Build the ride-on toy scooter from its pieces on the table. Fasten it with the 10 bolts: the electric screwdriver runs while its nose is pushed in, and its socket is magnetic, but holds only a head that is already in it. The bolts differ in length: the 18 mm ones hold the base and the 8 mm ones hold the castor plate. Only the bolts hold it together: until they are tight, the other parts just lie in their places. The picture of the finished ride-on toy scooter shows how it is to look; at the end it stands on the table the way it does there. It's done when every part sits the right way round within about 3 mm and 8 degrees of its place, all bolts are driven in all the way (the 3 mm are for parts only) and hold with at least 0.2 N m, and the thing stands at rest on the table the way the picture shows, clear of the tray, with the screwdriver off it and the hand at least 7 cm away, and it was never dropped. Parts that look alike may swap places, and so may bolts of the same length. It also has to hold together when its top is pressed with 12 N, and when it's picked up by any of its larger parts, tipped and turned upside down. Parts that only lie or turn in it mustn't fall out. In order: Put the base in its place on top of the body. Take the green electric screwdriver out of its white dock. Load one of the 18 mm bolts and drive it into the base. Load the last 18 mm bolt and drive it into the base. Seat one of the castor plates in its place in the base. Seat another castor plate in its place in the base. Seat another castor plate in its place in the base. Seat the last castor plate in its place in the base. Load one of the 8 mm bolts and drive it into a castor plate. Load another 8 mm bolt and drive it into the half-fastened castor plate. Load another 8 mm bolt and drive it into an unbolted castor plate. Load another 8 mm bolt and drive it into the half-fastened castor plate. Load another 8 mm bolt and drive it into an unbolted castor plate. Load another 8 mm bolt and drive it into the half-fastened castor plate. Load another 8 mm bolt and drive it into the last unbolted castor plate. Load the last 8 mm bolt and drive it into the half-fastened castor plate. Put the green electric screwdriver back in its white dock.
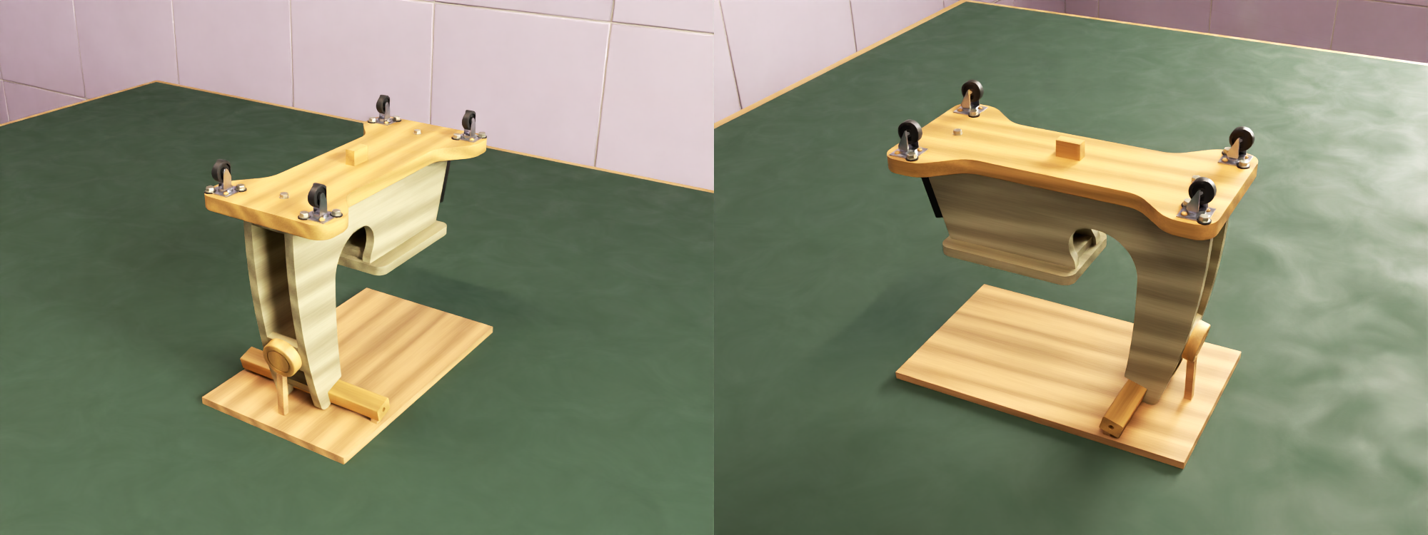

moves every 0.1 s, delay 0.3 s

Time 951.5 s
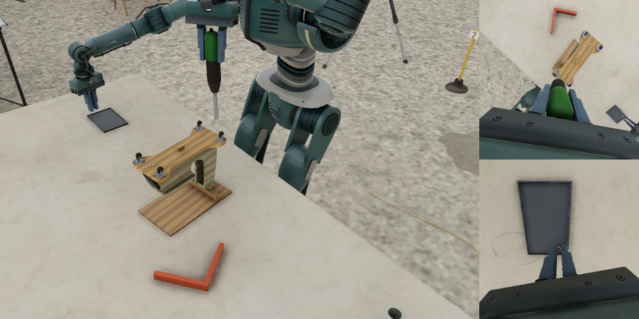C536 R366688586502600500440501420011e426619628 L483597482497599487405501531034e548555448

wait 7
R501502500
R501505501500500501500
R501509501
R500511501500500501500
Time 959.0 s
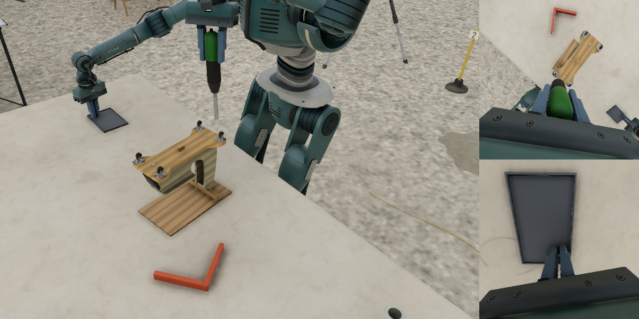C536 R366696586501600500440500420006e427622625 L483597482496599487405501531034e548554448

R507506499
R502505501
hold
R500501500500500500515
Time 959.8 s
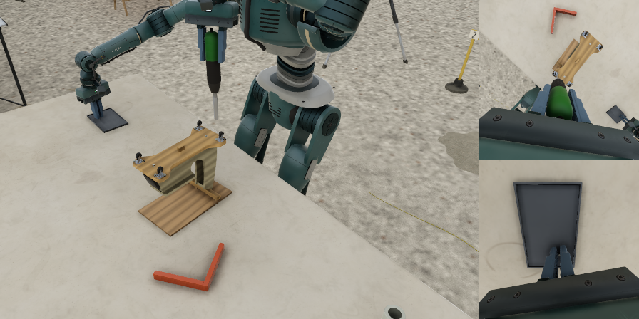C536 R369696586501600500440500420009e428622628 L483597482496599487405501531034e548554448

R497501502
R495501503
R494500504
R493500504
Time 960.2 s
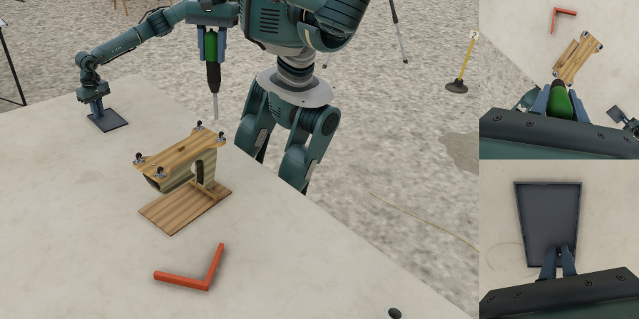C536 R369696586501600500440501420011e428622628 L483597482496599487405501531034e548554448

R494500504
R496500503
hold
hold
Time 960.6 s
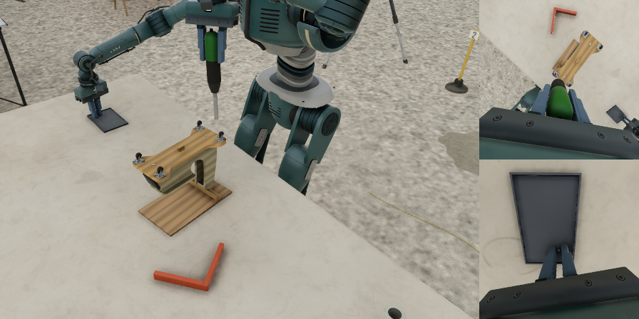C536 R367696588501600500440501420011e427622627 L483597482496599487405501531034e548554448

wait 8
R500501500
R500501500500500500489
hold
hold
hold
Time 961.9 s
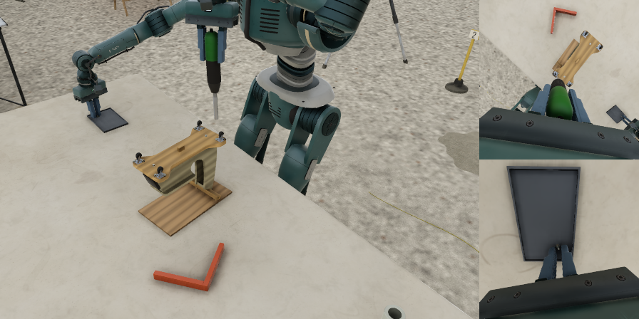C536 R366696588501600500439500420011e427621626 L483597482496599487405501531034e548554448

hold
hold
hold
hold
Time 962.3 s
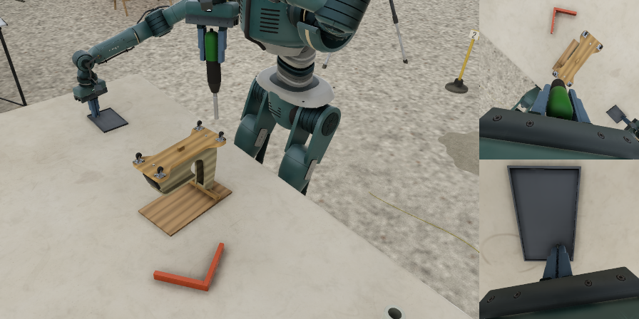C536 R366696589501600500439501420002e427621626 L483597482496599487405501531034e548554448

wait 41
R500496500 L497498504
R502490499499500500500 L494498509
R509484494496501497500 L489502521
R521481487492502493500 L484506532
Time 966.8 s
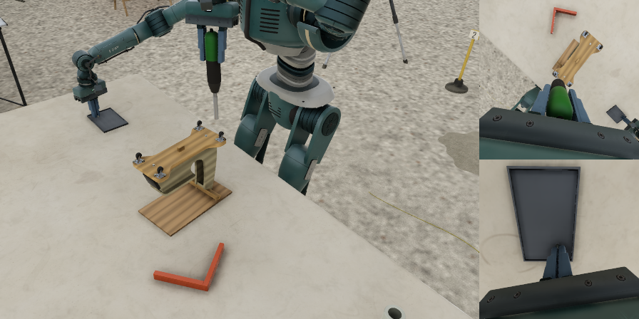C536 R366696588501600500440501420002e427621626 L483597482496599487405501531034e548554448

R533481480488503490500 L478509539
R543483474486504488500 L473510542500500501500
R546487472486504487500 L471512543e458494523
R546489472486503487500 L471512542
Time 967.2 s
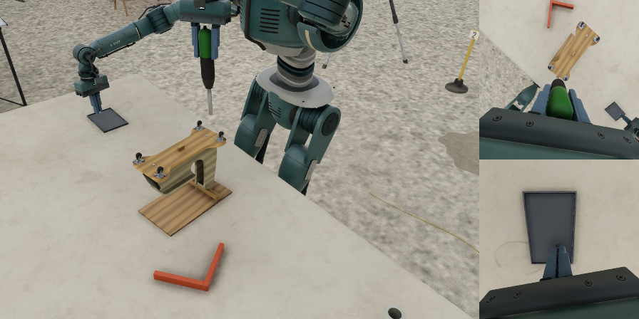C536 R372689584506599492438497422002e428620631 L477599493497599486405501531034e540553451

R546488473486503486500 L472512541
R546485474486504486500 L474511540
R547484474487504486500 L476510538
R548484474487503486500e513510510 L478509535
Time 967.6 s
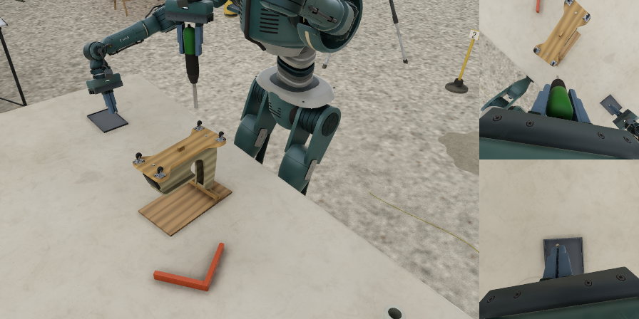C536 R391684572522593471433493426002e431622639 L466604511496599486405501531034e522551461

R548485474486503486500 L485509524500500501500
R548486474486503486500 L492509513
R547486474487503486500 L497505504
R546486475487502486500
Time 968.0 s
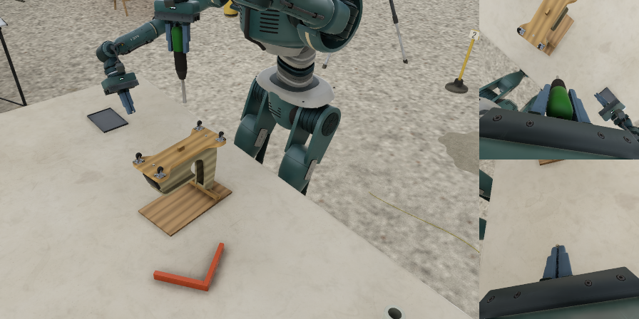C536 R410677561537580453428492431002e436624644 L456609527496599486405500531034e508552473

R547486475487502486500
R547484474487502486500
R546483474488502485500
R544483474488501485500
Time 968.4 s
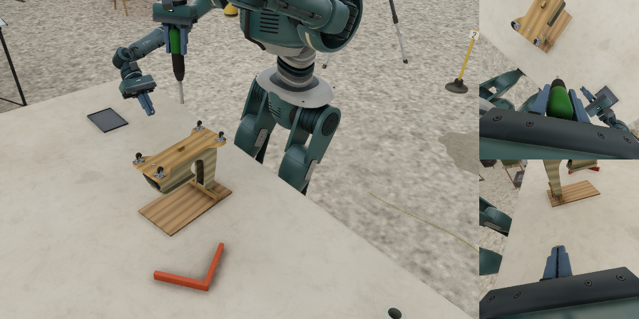C536 R430671549549560437424494435002e442629647 L455611529495599486405500531034e505553476

R539486474489501487500
R532490475491501489500
R522494480494501493500
R512497486
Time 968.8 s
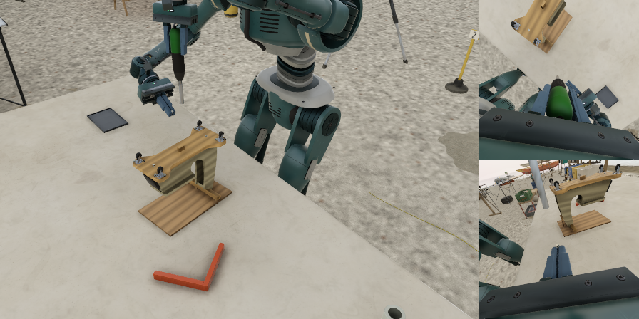C536 R449664537557536427422498438002e450637646 L455611529495599486405500531034e505553476

R505499493
hold
L500499500
R500500500
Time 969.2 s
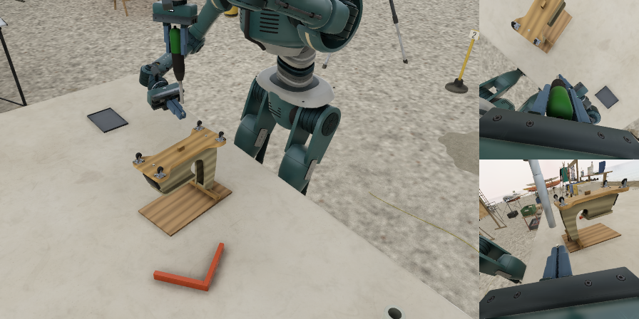C536 R457662530559526424421500439002e454643641 L455611529495599486405500531034e505553476

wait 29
R500497500
R500492500
R500487500
R501485499
R501487499
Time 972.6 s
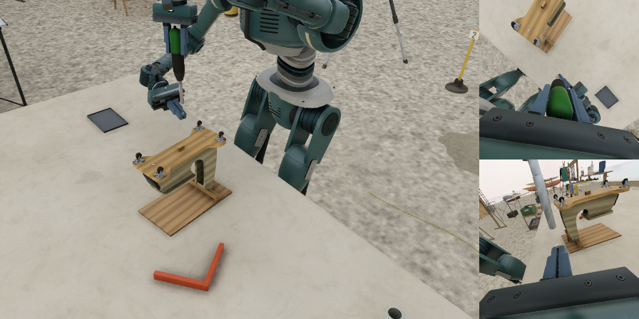C536 R457662529559526424421500439002e454643640 L455611529495599486405500531034e505553476

R499490499
R499494499
R500497500
R500499500
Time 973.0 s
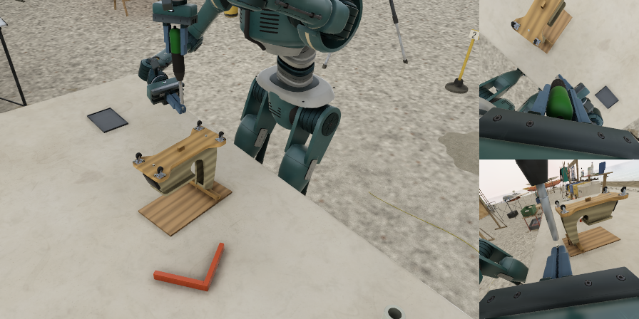C536 R457656529559527424421500439002e452641641 L455611529495599486405500531034e505553476

hold
hold
hold
hold
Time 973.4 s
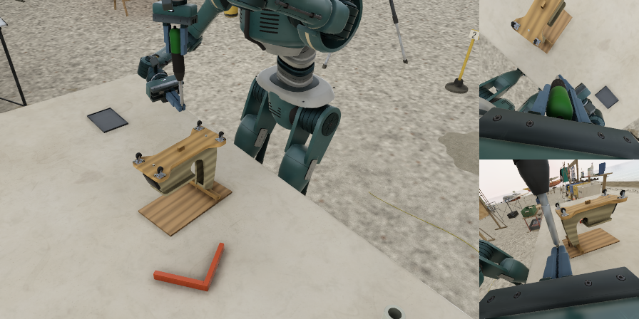C536 R457654529559526424421500439002e451641641 L455611529495599486405500531034e505553476

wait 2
R501500500
hold
R501499499
R501498499
R501497499
R500497500
R500496500
R501496501
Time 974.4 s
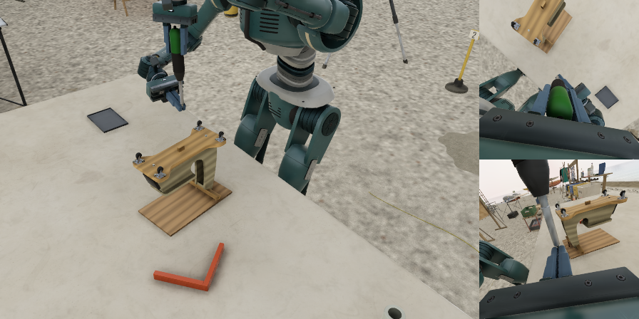C536 R457654529559526424421500439002e451641641 L455611529495599486405500531034e505553476

R501495501
R501495500
R501494499497500498500
R501494499493500495500
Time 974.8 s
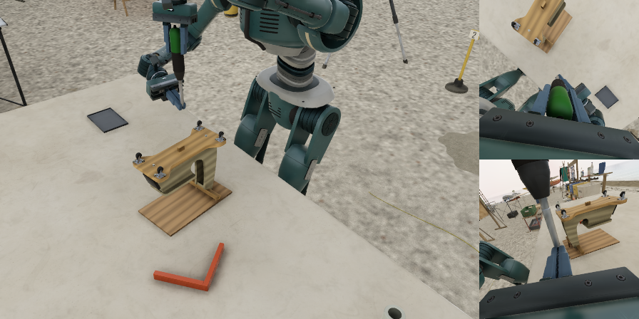C536 R457653529559527424421500439002e451641641 L455611529496599487405500531034e505553476

R501495499491500493500
R501496499490499492500
R502497499489499492500 L500503501501500501500
R502498499489500492500
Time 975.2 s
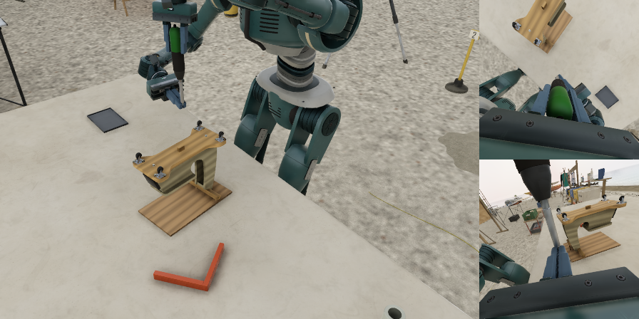C536 R457652529560521422421500439002e452642641 L455610529496599486405500531034e505552476

R502498499492500493500
L499502500
R501500500
R501502500
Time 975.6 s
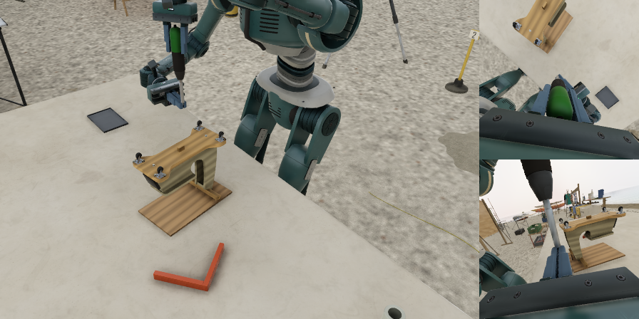C536 R458651528561503421421500439002e458646639 L455610529496599486405500531034e505552476

R501503500
hold
hold
hold
